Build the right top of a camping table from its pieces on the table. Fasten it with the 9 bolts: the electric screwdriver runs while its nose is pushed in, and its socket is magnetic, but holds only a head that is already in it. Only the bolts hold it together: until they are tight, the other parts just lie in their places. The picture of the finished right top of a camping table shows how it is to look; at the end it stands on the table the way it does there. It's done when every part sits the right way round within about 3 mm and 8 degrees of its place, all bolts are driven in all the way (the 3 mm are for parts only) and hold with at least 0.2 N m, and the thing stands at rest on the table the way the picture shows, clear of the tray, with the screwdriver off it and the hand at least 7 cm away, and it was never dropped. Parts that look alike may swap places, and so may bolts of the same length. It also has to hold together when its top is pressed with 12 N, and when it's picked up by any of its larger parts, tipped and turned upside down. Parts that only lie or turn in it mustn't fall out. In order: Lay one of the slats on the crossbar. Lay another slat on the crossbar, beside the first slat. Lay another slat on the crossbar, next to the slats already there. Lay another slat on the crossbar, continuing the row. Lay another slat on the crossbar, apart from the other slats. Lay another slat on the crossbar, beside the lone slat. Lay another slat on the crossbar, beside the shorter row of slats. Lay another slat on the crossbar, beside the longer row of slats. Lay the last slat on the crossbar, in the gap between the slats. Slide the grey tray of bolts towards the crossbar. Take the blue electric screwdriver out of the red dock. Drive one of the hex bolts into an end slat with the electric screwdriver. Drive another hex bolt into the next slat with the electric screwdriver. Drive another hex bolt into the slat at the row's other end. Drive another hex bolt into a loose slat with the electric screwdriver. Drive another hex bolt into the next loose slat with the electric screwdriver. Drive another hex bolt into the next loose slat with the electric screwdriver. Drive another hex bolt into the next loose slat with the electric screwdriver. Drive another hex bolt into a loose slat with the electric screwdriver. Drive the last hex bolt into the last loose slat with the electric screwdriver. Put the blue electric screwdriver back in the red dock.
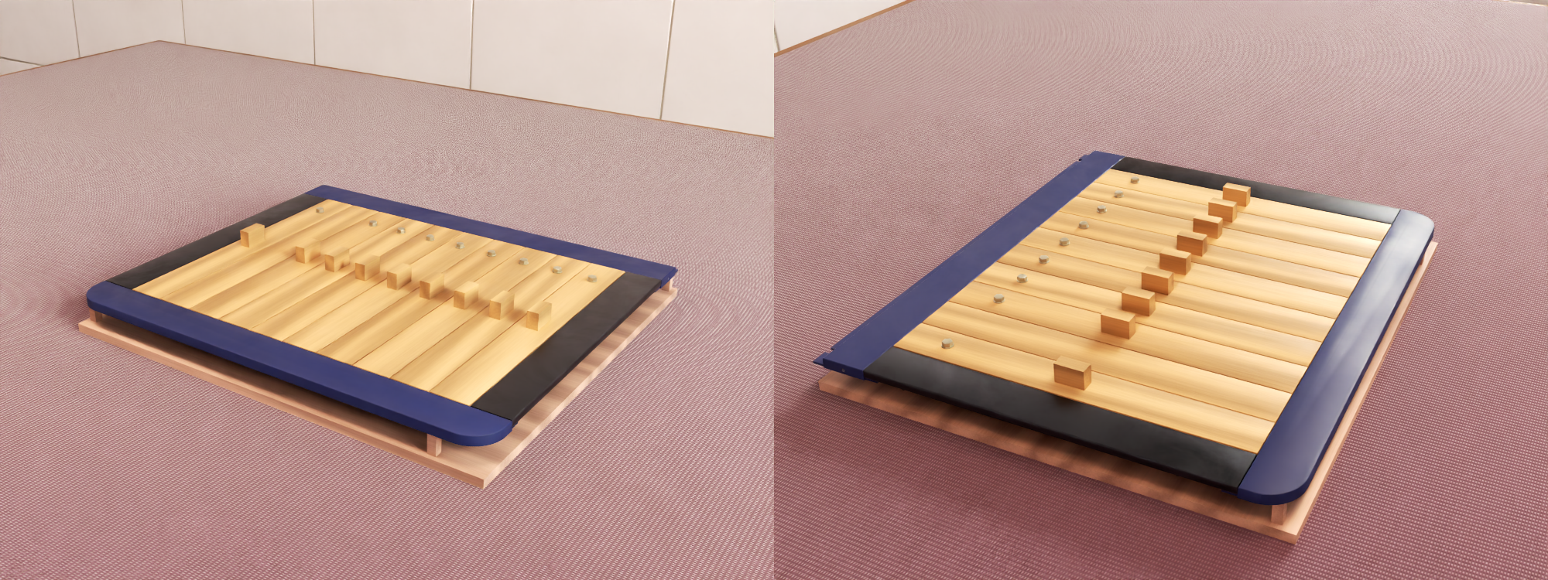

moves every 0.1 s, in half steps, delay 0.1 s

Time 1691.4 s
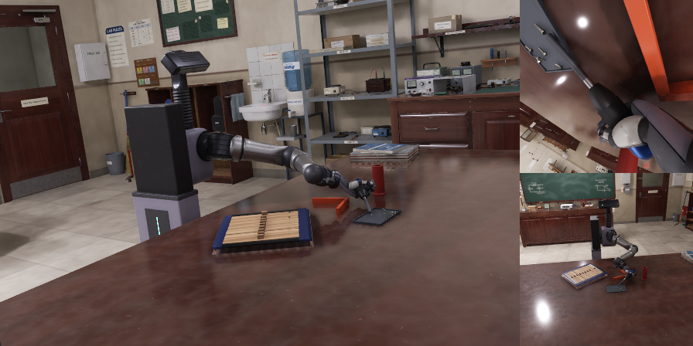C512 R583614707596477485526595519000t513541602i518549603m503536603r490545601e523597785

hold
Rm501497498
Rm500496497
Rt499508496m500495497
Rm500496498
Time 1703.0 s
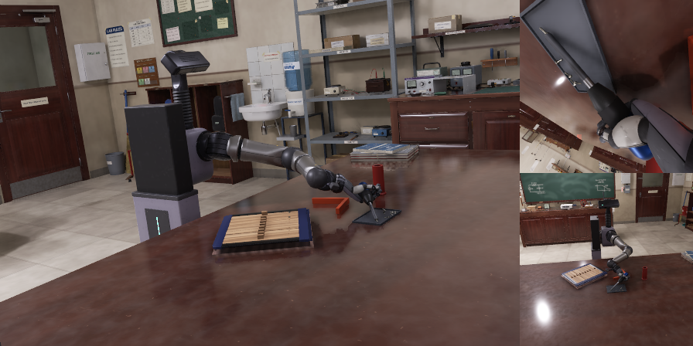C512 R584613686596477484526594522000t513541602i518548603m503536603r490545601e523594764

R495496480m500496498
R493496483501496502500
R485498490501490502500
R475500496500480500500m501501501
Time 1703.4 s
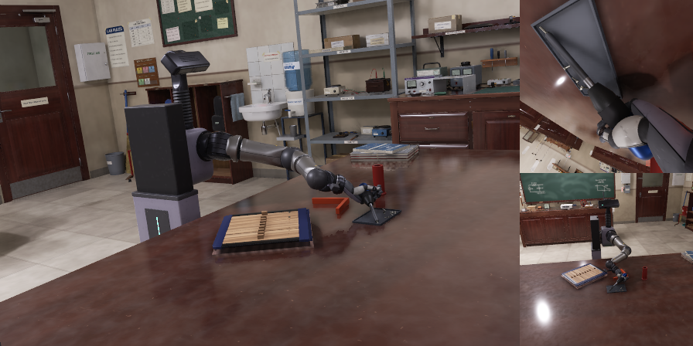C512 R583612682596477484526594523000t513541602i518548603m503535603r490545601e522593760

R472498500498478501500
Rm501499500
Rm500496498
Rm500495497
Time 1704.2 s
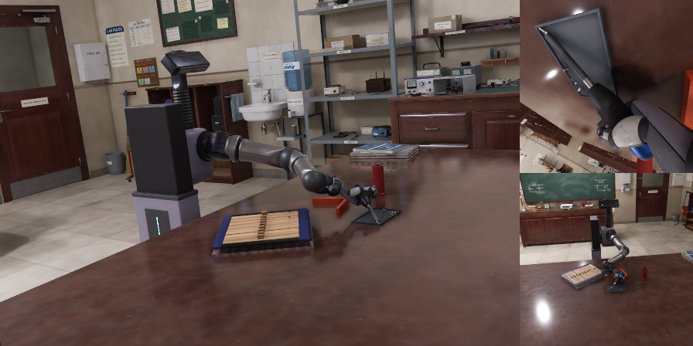C512 R580613682597477495523594525000t513541602i518548603m503536603r490545601e521593754

Rm501497498
Rm501498499
Rm500495497
R498496504m500493496
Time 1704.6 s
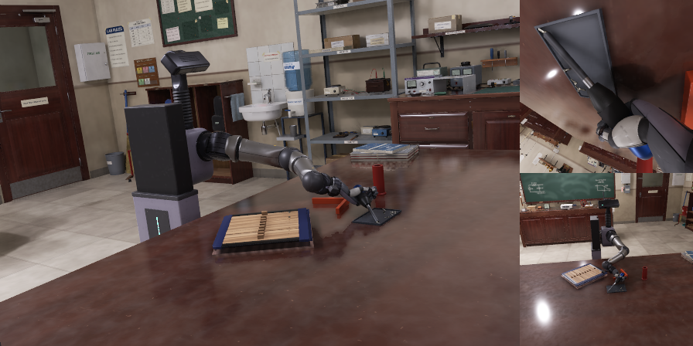C512 R579613682597477495523594525000t514541602i518548603m505536603r490545601e521592754

hold
Rm500494496
R499496503t499509496m500498499
Rm500499500
Rm500500501
hold
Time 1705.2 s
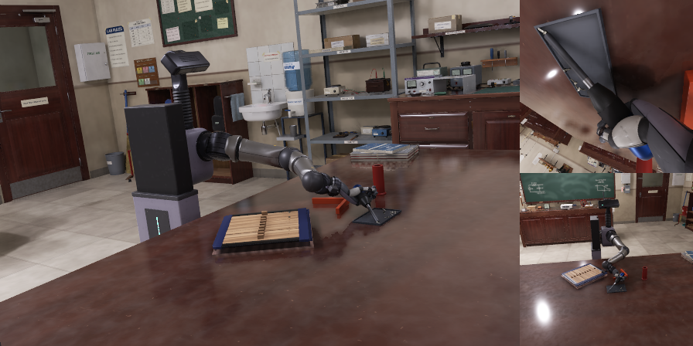C512 R579613682597477495523594525000t513541602i518548603m503536603r490545601e521593755

Rt500508497
Rm501498499
Rm501497498
hold
Rm500495496
Rm500493495
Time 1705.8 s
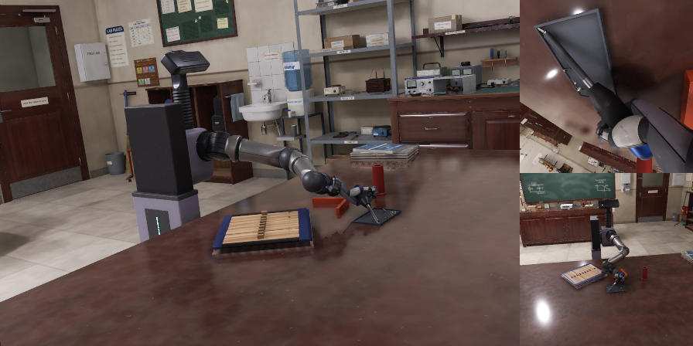C512 R579613682597477495523594525000t514541602i518548603m505536603r490545601e521593755

R494496501500496500500t498509496m500494496
R489496502500492500500m500498499
R485496502500488500500m500501501
R483498503498488501500
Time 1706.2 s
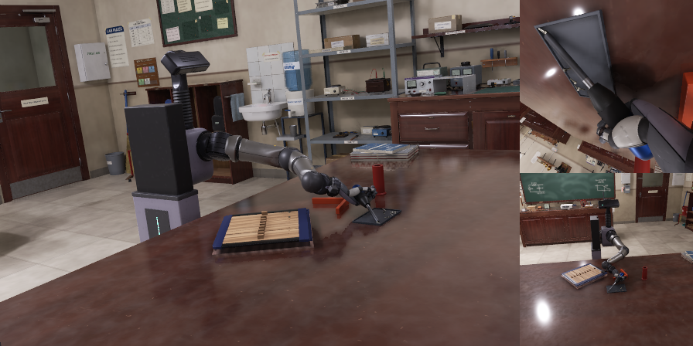C512 R579613682597477498523594526000t513541602i518548603m504534602r490545601e520592754

R487498501498490501500
R491498501m500499500
R495496499
hold
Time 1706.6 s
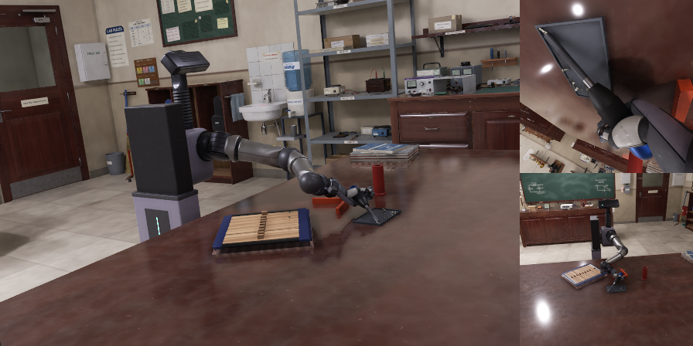C512 R577613682597477503521594526000t513541602i518548603m504535602r490545601e519592751

R498494497
Rm500500501
R500496496
R501496497
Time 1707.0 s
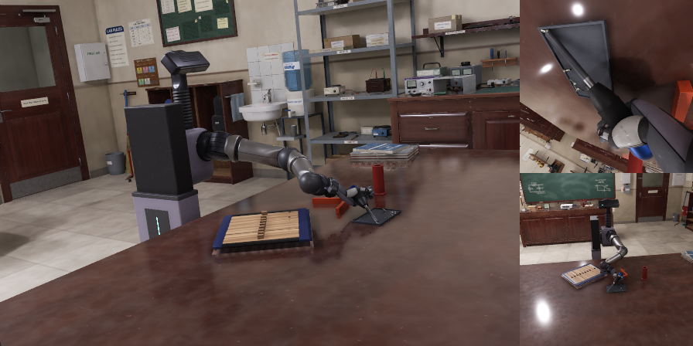C512 R577613681597477503521594526000t513541602i518548603m504535603r490545601e519592750

R500496496m500499499
R498498501
Rt500508497
Rm500500501
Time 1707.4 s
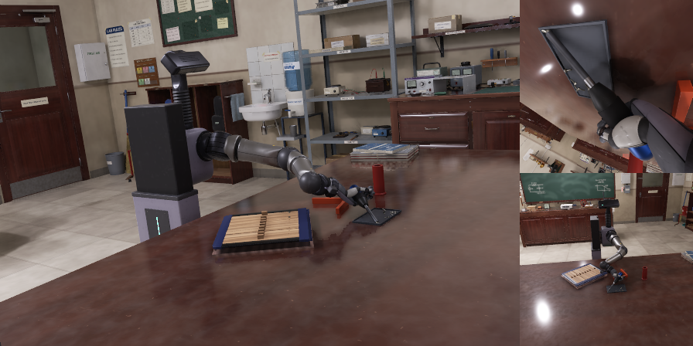C512 R577612681597477503521594526000t513541602i518548603m503535602r490545601e519591750

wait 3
R499496503
R499494503m500499499
R499490505
R497484511
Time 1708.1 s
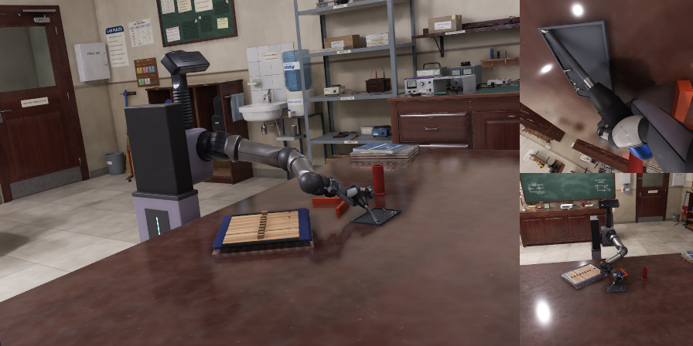C512 R577612681597477503521594526000t513541602i518548603m503536603r490545601e519592750

R497478515m500500501
R496474521
R495476524
Rm501499500
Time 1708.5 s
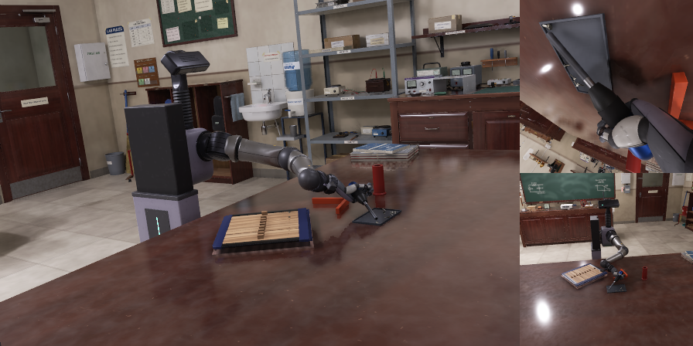C512 R576609684597477503521594526000t513541602i518548603m503536604r490545601e520592753

R497488511m501498499
hold
Rm500496497
hold
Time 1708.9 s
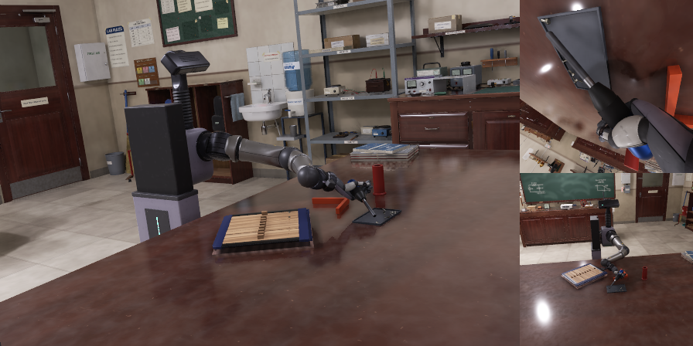C512 R576608685597477503521594526000t514541602i518548603m504536603r490545601e521592755

Rm500497498
Ri499493497m500501501
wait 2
Rm501499500
Rm501498499
Rm501497499
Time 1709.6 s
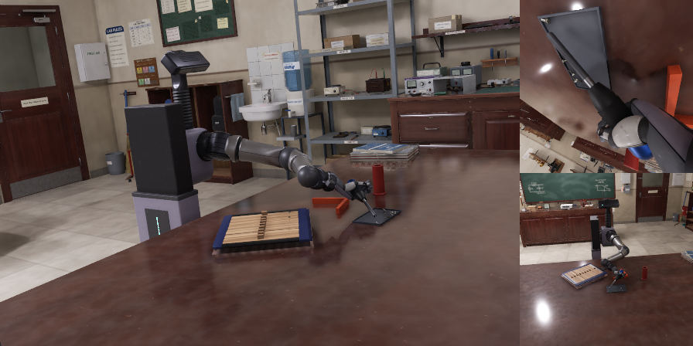C512 R576608685597477503521594526000t513541602i517549603m504537604r490545601e521592755

Rm500496498
Rm500495497
Rm500496497
Rm500499499
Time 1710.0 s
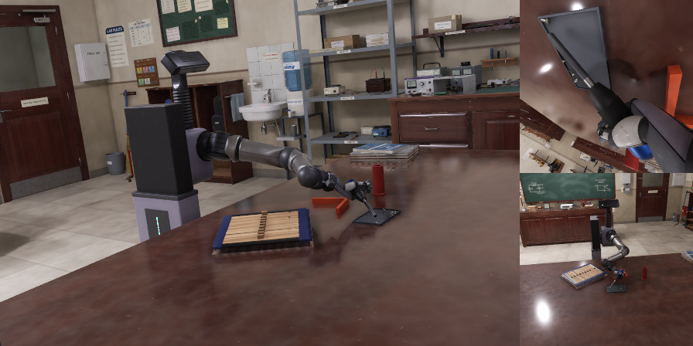C512 R576608685597477503521594526000t514541602i517549603m504535603r490545601e521592755

Rm500496498
Rt498509496m500495497
Rm500498499
Rm500500501
Rm500501501
